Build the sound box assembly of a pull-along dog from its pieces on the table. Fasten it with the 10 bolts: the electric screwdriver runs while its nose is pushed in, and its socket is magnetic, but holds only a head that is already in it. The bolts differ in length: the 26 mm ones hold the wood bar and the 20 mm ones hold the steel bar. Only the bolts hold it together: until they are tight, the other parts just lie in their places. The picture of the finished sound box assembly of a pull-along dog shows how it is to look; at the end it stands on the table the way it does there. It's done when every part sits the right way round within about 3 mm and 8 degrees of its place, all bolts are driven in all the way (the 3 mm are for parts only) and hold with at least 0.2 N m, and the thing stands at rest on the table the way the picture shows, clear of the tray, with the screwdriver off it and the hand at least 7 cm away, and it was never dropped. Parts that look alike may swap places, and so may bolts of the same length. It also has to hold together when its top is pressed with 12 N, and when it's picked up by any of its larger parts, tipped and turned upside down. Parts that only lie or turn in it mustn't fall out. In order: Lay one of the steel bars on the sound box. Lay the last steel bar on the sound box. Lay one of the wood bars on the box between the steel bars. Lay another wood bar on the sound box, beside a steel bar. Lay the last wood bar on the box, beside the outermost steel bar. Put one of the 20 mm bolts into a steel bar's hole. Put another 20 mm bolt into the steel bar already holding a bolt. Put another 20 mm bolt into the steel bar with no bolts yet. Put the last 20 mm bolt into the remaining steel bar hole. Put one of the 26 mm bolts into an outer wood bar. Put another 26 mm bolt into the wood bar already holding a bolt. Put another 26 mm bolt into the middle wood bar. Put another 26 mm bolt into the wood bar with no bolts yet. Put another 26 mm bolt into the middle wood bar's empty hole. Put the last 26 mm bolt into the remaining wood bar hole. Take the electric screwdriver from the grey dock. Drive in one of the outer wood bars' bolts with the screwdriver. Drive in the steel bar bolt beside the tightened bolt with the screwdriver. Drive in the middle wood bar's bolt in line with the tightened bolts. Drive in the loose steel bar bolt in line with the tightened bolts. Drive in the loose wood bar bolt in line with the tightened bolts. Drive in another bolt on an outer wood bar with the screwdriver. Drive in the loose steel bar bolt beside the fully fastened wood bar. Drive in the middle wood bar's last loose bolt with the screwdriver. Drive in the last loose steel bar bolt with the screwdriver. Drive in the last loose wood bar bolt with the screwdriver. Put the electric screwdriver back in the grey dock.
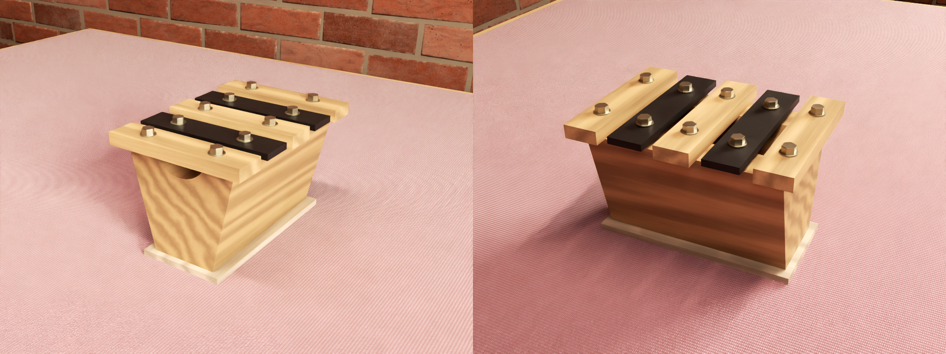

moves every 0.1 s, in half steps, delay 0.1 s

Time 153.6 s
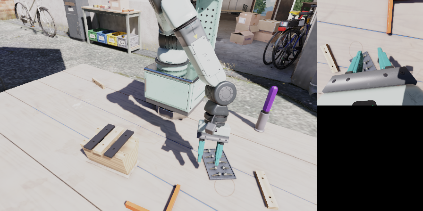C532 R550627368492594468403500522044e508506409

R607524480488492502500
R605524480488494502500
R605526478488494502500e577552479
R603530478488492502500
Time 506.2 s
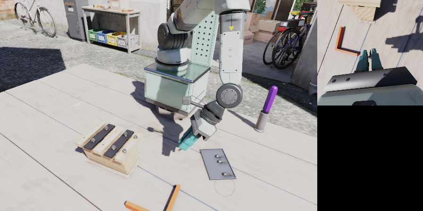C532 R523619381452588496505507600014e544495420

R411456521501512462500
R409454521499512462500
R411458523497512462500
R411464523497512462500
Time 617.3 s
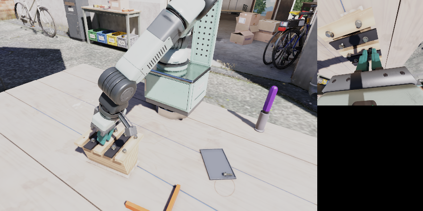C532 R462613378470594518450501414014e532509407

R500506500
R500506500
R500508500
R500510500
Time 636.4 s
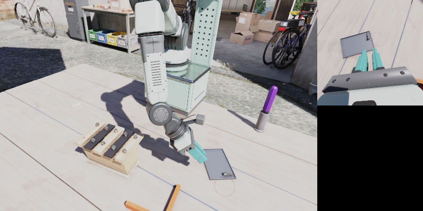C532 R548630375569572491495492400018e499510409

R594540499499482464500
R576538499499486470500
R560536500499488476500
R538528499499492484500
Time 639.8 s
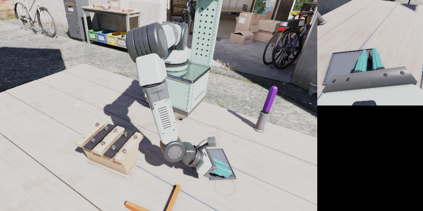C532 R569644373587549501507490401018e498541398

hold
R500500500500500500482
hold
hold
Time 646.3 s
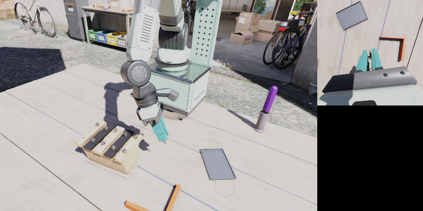C532 R509610380536593488482494402014e506487426

R404474507509514530500
R404484507511512532500
R400492506511512532500
R398498504511514532500
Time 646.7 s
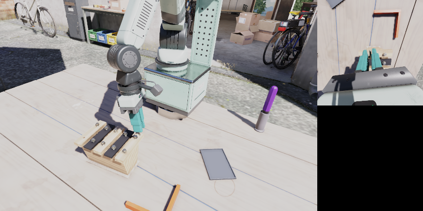C532 R489604382514599492473495404014e512484429

R396504504513514532500e525530463
R394508506513512532500
R396512506513512532500
R400516508513512530500
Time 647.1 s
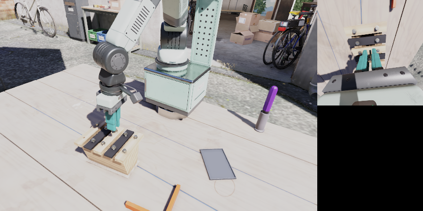C532 R467605383491600500465497406014e516489422

R414522507513510528500
R426528507511510524500
R446530504509508518500
R466528503506504510500
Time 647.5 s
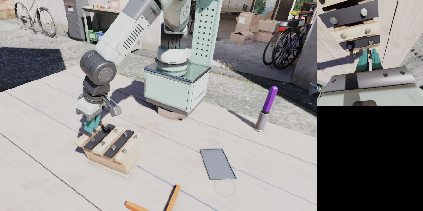C532 R449609385472596511458498409014e517500413

R484522503
R494514502
hold
hold
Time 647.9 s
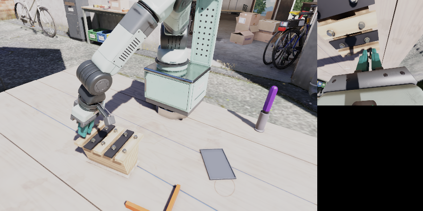C532 R444613386468594514456499410014e516505409

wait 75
R500502502
R502504502
R502508500
R502508500
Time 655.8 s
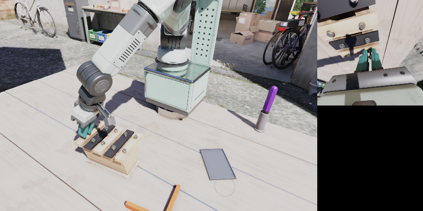C532 R444614386469594514456499410014e516505409

R500508500
R500510500
R500512500
R500510500
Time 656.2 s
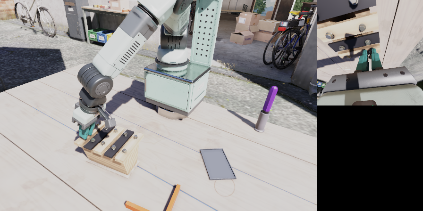C532 R445616386468594514457499410014e516506408

R500510500
R500510500
R502510500
hold
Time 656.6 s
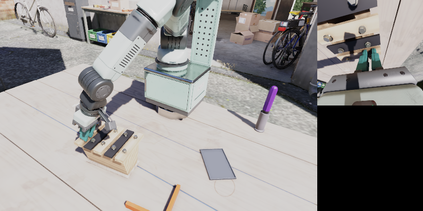C532 R445618386468594514456499410014e515507407

hold
hold
hold
hold
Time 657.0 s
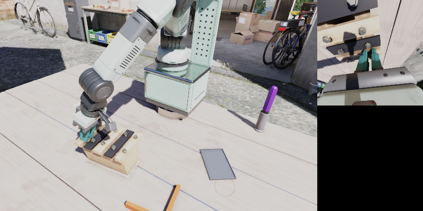C532 R445619386468594514457498410014e516508407

hold
hold
hold
hold
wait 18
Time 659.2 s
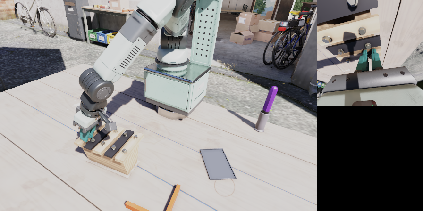C532 R445619386468594514457498410014e516508407

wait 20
R500500500500500500514
R500500500500500500504
hold
hold
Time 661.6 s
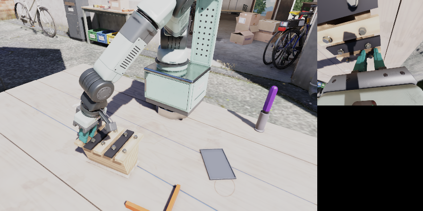C532 R445619386468594514457498410028e516508407

R500500500
hold
hold
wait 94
R500496500
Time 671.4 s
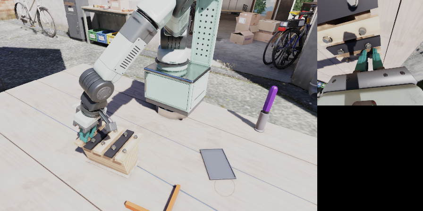C532 R445619386468594514457498410018e516508407

R500490500
R504480500
R512470498
R530466493500496498500
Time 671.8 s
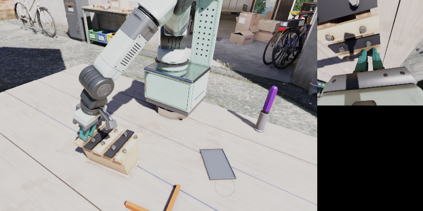C532 R445616386468594514457498410018e516507408

R548468488500492496500
R540480489e519474517
R520492495e493480516
R504498500500500500500e474482513
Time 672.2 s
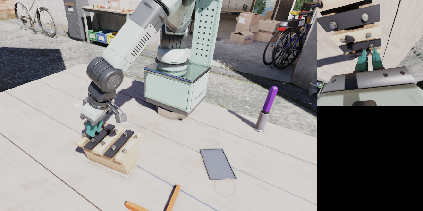C532 R453610384469594512460499408018e521501411

R500500500500500500527e469482515
R528494493500496498500e487476520
R569486484498490496500
R597480482498484496500
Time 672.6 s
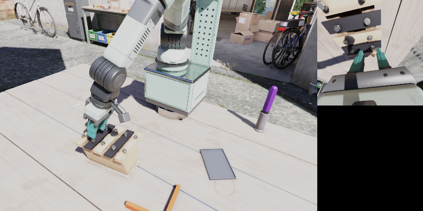C532 R457609383470595512462499408044e517497414

R605480482498484494500
R607482486500484494500
R608482490500484494500
R610484494498484494500
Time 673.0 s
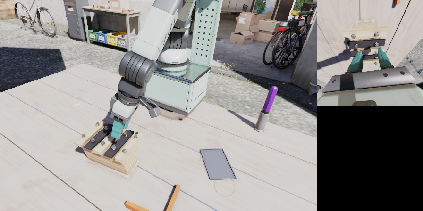C532 R478605379472596507473499404045e527491420

R610484498498486494500
R612484502500486494500
R610484506500484494500
R610484508500484494500
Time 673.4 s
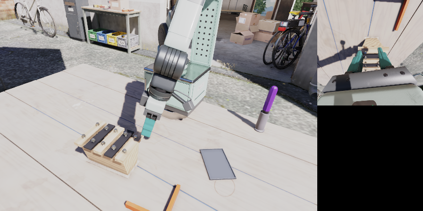C532 R501602379475597504483499401045e537486427

R610482510500484494500
R607482516500484494500
R605484520500484494500
R603484524500486494500
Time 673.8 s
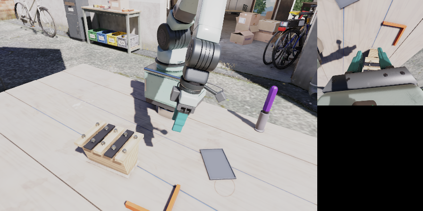C532 R523598381479598501495499400045e546482435

R601482528500486494500
R601484530500484494500
R605486532500484494500
R605488536502484494500e515490531
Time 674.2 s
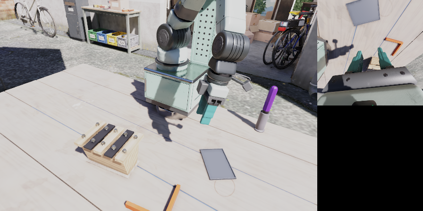C532 R545595386482598498506499400045e551479443

R601488538502484494500e501488522
R599488540500484494500e491488516
R595488541500486494500e488490510
R598490548502484494500e490494506
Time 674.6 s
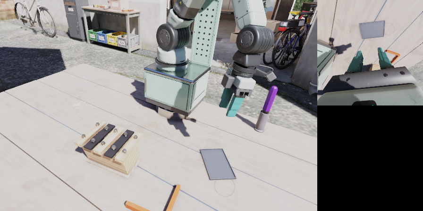C532 R566593394486599497517499401045e552476448

R596490552502484494500e492496502
R592492555502484494500e494498500
R590492557502484494500e500500498
R588492559502484494500e504504496
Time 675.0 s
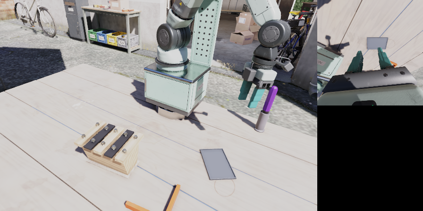C532 R585591405490599497528500404045e551475449

R588492563502484494500e508506496
R586492567502484494500e510506494
R584492569502484494500e512508492
R579492573504484494500e514512491
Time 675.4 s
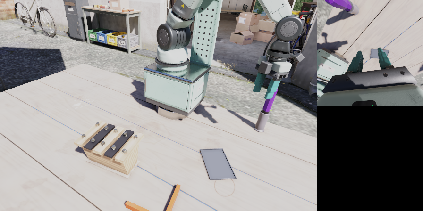C532 R604589418495600497539499408045e553476449

R577496577504484494500e520514491
R573498579504484494500e524516491
R567500576502484496500
R556502562502486496500e526516495
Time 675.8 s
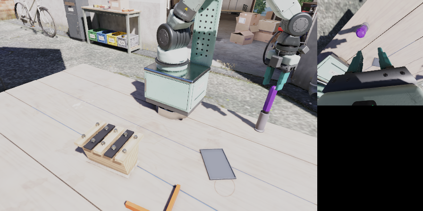C532 R621588435498600499550500414045e558480447

R540510545502490496500
R521512525
R511510514502498498500
hold
